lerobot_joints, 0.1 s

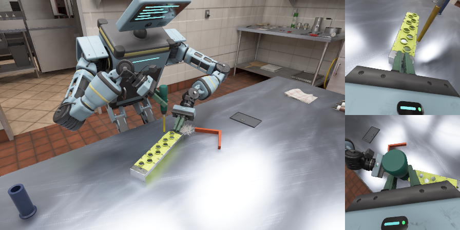R joints 83 38 -37 129 64 -85 19, 494 -102 216, 46 56 -69, 77 -64 0, 29. L joints 97 36 -94 116 20 -29 -129, 496 -34 56, 45 -77 -45, -87 -50 0, 7. Torso joints 352. Base. Camera 1145 -542 601, -70 52 -49, 60 80 0
{"right_j1.pos": 82.9, "right_j2.pos": 38.3, "right_j3.pos": -36.7, "right_j4.pos": 129.3, "right_j5.pos": 64.4, "right_j6.pos": -84.9, "right_j7.pos": 18.6, "right_grip.pos": 26, "left_j1.pos": 96.8, "left_j2.pos": 35.9, "left_j3.pos": -94.0, "left_j4.pos": 115.6, "left_j5.pos": 20.0, "left_j6.pos": -28.6, "left_j7.pos": -129.0, "left_grip.pos": 6, "t1.pos": 351.7, "forward.pos": 0.0, "left.pos": 0.0, "turn_left.pos": 0.0}

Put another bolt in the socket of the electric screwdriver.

{"right_j1.pos": 82.3, "right_j2.pos": 38.5, "right_j3.pos": -36.8, "right_j4.pos": 129.4, "right_j5.pos": 63.9, "right_j6.pos": -84.5, "right_j7.pos": 18.4, "right_grip.pos": 0, "left_j1.pos": 96.9, "left_j2.pos": 35.6, "left_j3.pos": -94.4, "left_j4.pos": 115.3, "left_j5.pos": 20.3, "left_j6.pos": -28.8, "left_j7.pos": -129.1, "left_grip.pos": 8, "t1.pos": 351.6, "forward.pos": 0.1, "left.pos": 0.0, "turn_left.pos": 0.0}
